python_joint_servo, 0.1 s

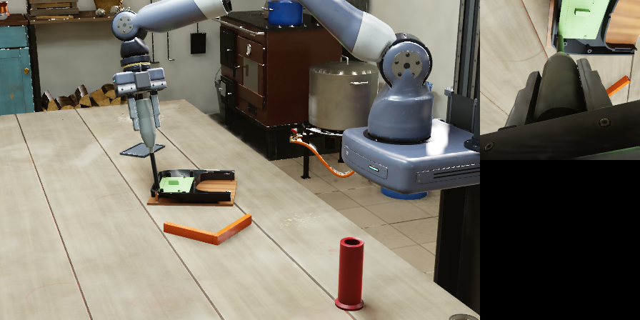R joints 26 61 46 16 85 -119, 606 -196 167, -5 33 -94, -100 0 5, 37. Torso joints 510. Base. Camera 999 1424 604, -34 -89 -30, -93 36 -1
arm.servo_j([0.451, 1.073, 0.795, 0.282, 1.477, -2.071])
arm.gripper.move(0.037)
torso.move(0.510)
base.move(0.000, 0.000, 0.000)

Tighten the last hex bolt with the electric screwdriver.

arm.servo_j([0.412, 1.011, 0.889, 0.225, 1.385, -2.034])
arm.gripper.move(0.027)
